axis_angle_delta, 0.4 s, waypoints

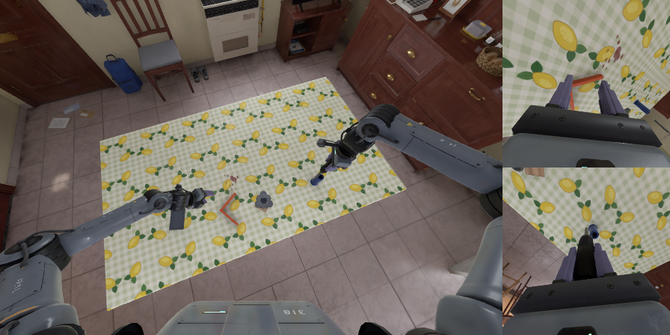R 484 -332 327, 0 0 -100, 99 -17 0, 31. L 386 224 126, 25 -36 -90, 57 -70 43, 49. Base. Head 0 69. Camera 216 0 984, 36 0 -93, 0 -100 0

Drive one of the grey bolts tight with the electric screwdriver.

right position: -4.1 11.9 0.0; rotation: 0.01 0.00 1.00 25.6; gripper: 0.0
left position: -1.9 -4.8 -1.9; rotation: -0.10 -0.64 -0.76 26.2
base: 0.0 0.0 0.0
head: -0.1 0.0
